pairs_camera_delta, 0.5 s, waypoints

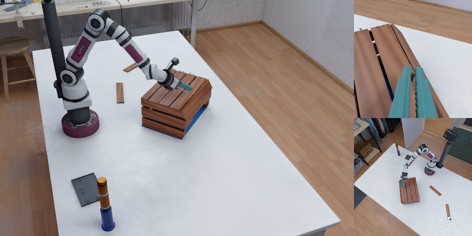R 51 -136 1717, 63 20 75, 58 53 -62, 6. Camera 1144, 2 -79 -61

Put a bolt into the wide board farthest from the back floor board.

position x=+60 y=-68 z=+85 rotation rx=+5.9 ry=+4.9 rz=-7.1 grip=-6
